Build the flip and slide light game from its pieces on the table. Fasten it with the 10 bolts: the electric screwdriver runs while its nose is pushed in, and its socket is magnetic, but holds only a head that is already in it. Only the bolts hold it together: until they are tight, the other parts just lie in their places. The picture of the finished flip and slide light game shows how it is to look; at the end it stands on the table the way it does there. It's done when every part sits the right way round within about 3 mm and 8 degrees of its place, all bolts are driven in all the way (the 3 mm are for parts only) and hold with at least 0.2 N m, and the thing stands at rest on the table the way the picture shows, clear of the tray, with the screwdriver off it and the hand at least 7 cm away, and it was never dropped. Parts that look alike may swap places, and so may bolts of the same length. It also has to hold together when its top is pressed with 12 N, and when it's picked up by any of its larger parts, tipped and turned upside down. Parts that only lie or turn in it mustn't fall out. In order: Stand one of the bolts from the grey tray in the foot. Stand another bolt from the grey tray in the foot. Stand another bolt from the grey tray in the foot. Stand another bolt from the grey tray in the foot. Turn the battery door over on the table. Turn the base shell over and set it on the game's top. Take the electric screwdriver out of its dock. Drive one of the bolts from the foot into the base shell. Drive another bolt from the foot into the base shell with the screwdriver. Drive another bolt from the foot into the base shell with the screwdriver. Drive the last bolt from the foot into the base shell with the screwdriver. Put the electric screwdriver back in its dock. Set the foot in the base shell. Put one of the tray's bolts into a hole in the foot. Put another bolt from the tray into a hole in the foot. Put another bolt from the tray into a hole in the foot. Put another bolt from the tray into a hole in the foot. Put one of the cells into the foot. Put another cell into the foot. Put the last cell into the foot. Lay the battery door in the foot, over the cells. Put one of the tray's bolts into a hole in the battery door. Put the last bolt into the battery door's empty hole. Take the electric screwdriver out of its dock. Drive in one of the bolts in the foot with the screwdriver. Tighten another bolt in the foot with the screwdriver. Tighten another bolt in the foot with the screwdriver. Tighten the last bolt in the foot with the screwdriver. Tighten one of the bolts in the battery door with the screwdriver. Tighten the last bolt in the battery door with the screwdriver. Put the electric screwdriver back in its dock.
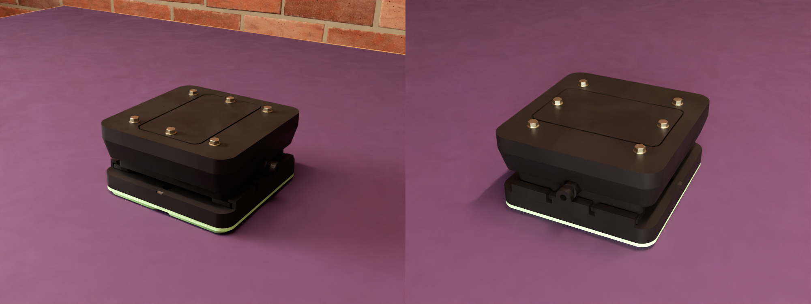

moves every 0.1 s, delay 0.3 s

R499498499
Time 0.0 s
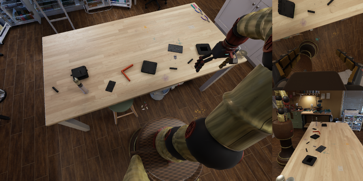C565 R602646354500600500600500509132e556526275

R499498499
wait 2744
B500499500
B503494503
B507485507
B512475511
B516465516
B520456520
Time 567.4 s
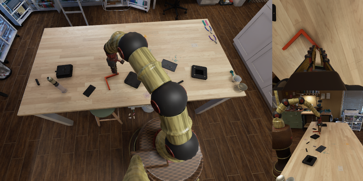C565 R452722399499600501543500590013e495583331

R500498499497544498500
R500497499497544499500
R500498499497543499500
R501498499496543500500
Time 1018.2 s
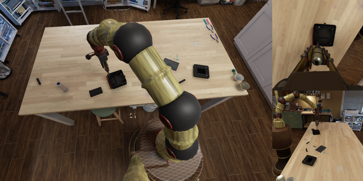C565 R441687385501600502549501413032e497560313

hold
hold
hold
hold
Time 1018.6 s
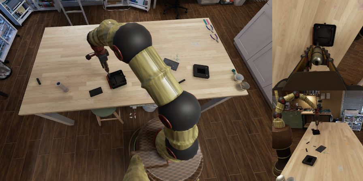C565 R441688385501600502549501413032e496560313

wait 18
R501498499
R501499499
R501502499
R502504498
R502507497
R503507497
R503507497
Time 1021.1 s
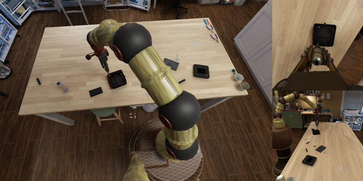C565 R441688385501600502549501413032e496561314

hold
hold
hold
R503507498
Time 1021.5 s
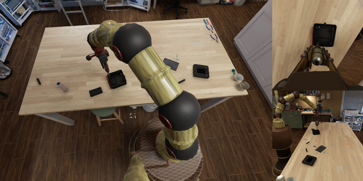C565 R441689385500600502549502413032e496561314

hold
hold
hold
R502506497
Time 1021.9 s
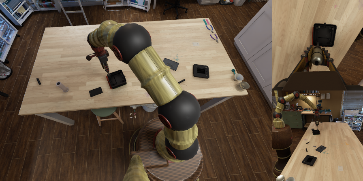C565 R441689385500600502549502413032e496561314

hold
R502506497
hold
R503507497
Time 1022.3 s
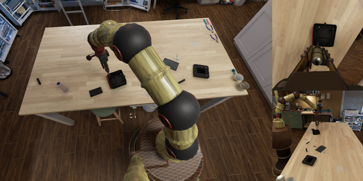C565 R441689385500600502549502413032e495561314

hold
R503508497
hold
R503508497
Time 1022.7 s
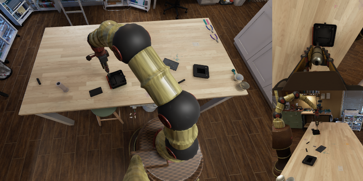C565 R441689385500600502549502413032e495561314

hold
R503508496
hold
hold
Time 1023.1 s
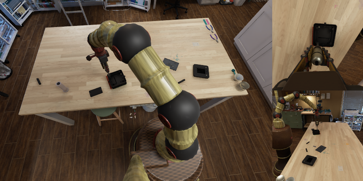C565 R441690385500600502549502413032e495562315

hold
hold
hold
hold
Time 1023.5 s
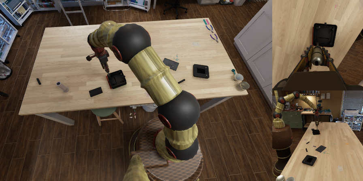C565 R441690385500600502550502413032e495562314

hold
hold
hold
hold
hold
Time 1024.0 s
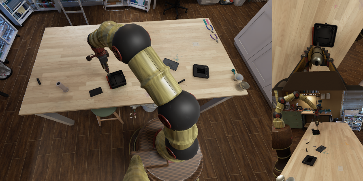C565 R441690385501600503549502413032e495562314

hold
hold
hold
hold
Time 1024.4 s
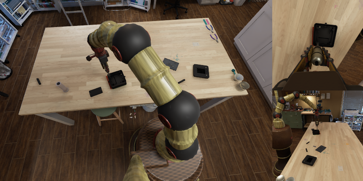C565 R441690385501600503549502413032e495562314

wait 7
R503506497
R502503497
R502500498
R502496497500500500500
R504495494503500502500
R507497489507500504500
R510498484512500507500
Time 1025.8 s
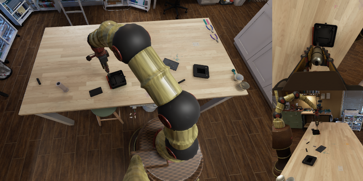C565 R441689385501600502549502413032e496561314

R512500480516501509500
R513502478517500509500
R512504480516500509500
R511506483515500508500
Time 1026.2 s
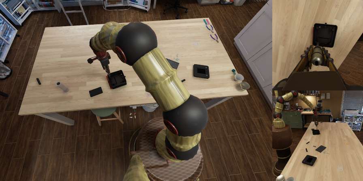C565 R444689380493599516549517414032e502553303

R509505485513500507500
R506503486510500506500
R504496490506500504500
R503492493
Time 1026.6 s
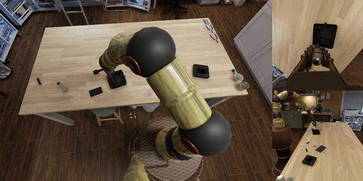C565 R448692373481591538545542421032e510552292

R502491496
hold
hold
R502497498
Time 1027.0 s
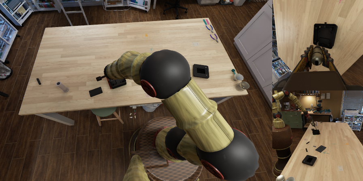C565 R449691369477587544543550425032e514554285

R502497498
hold
hold
hold
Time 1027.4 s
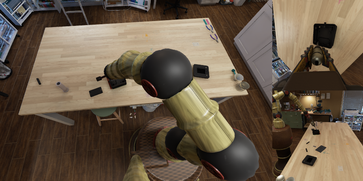C565 R450690369478587544543549424032e515554284

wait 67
R501493499
R502488499
R508480500
R517475501499500500500e504475503
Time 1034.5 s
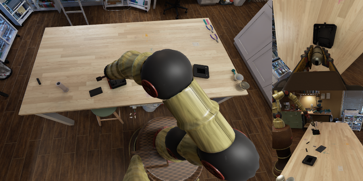C565 R450690369478587544543549424032e515553284

R531475503498500499500
R544481504497501499500
R553490504497501498500
R553490506497501498500
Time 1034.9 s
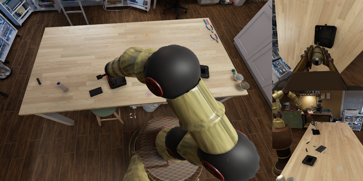C565 R454685369477587543543549424032e518546284

R548491505497501497500
R543495505497501497500
R541495506498500498500
R546496506497500499500
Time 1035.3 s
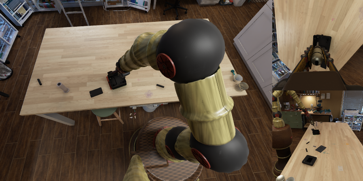C565 R471681371479589540543546422032e522537287

R552496506497500499500
R556497505497501498500
R556497506497501497500
R555498506497501497500
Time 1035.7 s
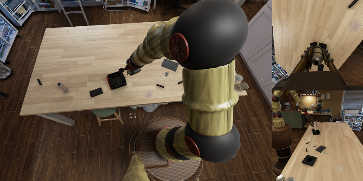C565 R491680373481592535544540420032e531534287

R555497507497500497500
R556496505497501497500
R556495505497501497500
R555496505497501497500
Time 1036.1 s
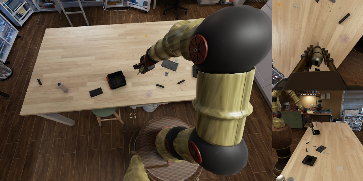C565 R512679376483593531544536418032e538535287

R556499506497500497500
R556499506497501497500
R556497507497501497500
R555496506496501497500
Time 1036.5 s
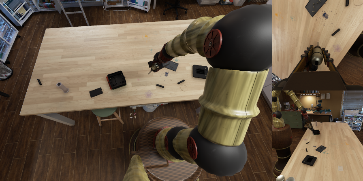C565 R534678379486595527544531416032e545535289

R554496507496500497500
R554496507496500497500
R554497507497501497500
R554498507497501497500
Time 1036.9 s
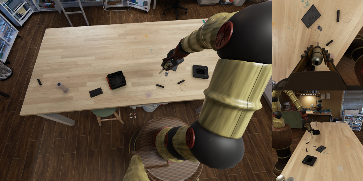C565 R556678381488597523544526414032e552536293

R554500507497501497500
R555499507497500497500
R554498507497500497500
R553498506496501497500
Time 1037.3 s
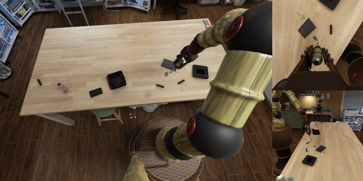C565 R578677384490598518544521413032e561539299

R552498506496501496500
R552498506497501497500
R552498506497500497500
R553499506497500497500
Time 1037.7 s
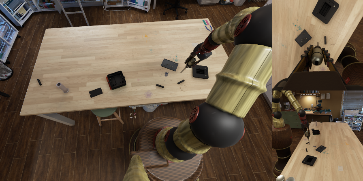C565 R600677387493599513544515411032e570544305

R552500507497501497500
R551500507497501497500
R551501507497501497500
R551505506497500497500
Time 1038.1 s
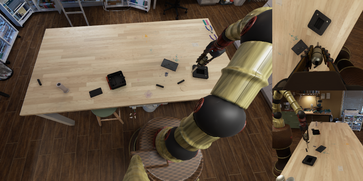C565 R621678390495600508544510411032e580551310

R549512506497500497500
R541519505498500497500
R530524503498501498500
R516518501
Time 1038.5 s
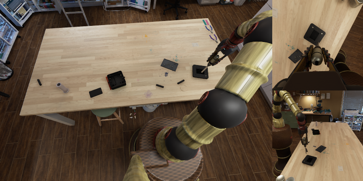C565 R643680393498600504543504410032e591561317

R504508500
R499500499
R498500498
R500501499
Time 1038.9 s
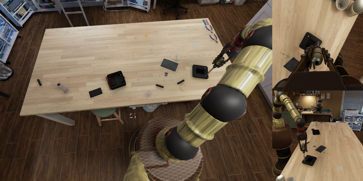C565 R653689394499600501542501409032e596568320

R500502500
hold
R499498499
hold
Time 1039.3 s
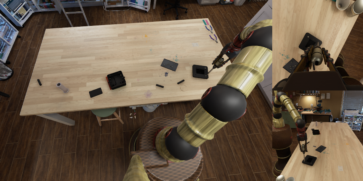C565 R654690394500600501543501410032e597569321

hold
hold
hold
hold
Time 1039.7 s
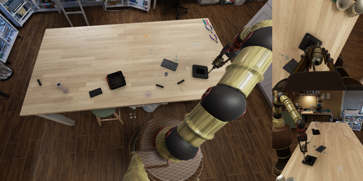C565 R654690394500600501543501410032e597569321

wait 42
R498497498
R497498497
R496499496
R496500496
R496499497
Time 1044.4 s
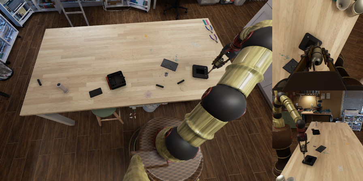C565 R653691394500600501543501410032e597569321

R497499498
R499499498
hold
R500498499
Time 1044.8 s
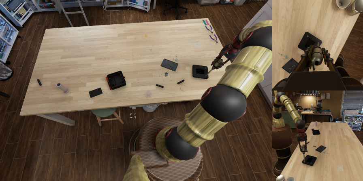C565 R652692393500600501543501410032e597569320

R499498499
R499499498
R498499498
hold
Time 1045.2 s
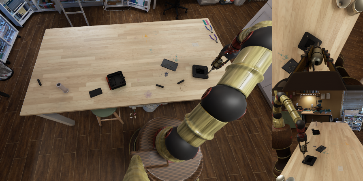C565 R652692393500600501543501410032e597569320

R499498499
R499499499
R499497499
hold
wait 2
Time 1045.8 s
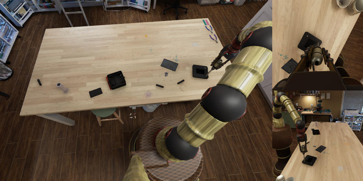C565 R652693393500600501543501410032e597569320

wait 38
R499497499500499500500
R499498499500496500500
R499499500500492499500
R499499500501484499500
R499498499500476500500
R499497499500467500500
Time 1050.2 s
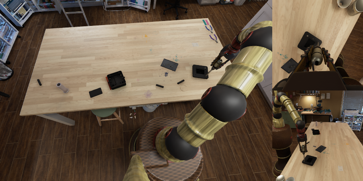C565 R652693393500600501545501411032e597569320

R499497499500461500500
R499498499500459500500
R499497499500460500500
R499497499500461500500
